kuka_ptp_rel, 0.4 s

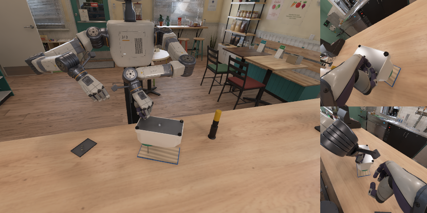R joints 48 63 -45 117 87 -61 22, 483 -178 296, -20 36 -91, 87 50 0, 6, tips 17 32 106, 18 62 108, 7 43 75, -10 40 66, -21 39 60. L joints 73 9 -89 92 39 -104 111, 548 -13 195, 0 0 -100, -85 -53 0, 0, tips 17 -40 106, 19 -54 108, 7 -44 65, -10 -42 59, -21 -41 53. Torso joints 758. Base. Camera 1192 -97 687, -81 22 -55, 25 97 2

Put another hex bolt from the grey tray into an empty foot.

R: GRIP(6.0)
L: PTP_REL {A1 0.24, A2 0.13, A3 0.32, A4 -2.35, A5 -0.18, A6 1.70, A7 -1.89}
L: GRIP(0.6)
L: SET_index({index_x 0.9, index_y 0.2, index_z -0.4})
